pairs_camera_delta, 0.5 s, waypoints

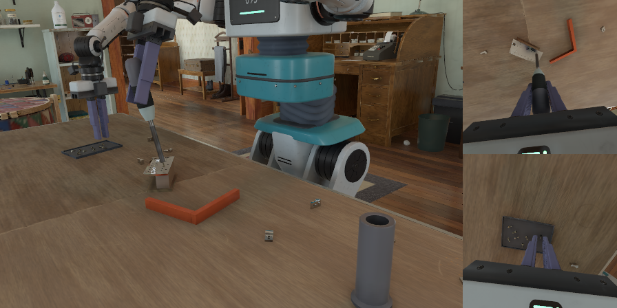R -396 -60 1182, 6 96 28, 66 -25 71, 15. L -189 -114 776, -20 98 0, 58 12 -81, 34. Base. Camera 323, -5 -95 -30

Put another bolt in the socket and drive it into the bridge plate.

R: position x=-3 y=+10 z=+7 rotation rx=+1.7 ry=+2.9 rz=+1.5 | L: position x=+1 y=-2 z=+1 grip=-34 | base forward=+0 left=+0 turn_left=+0.0
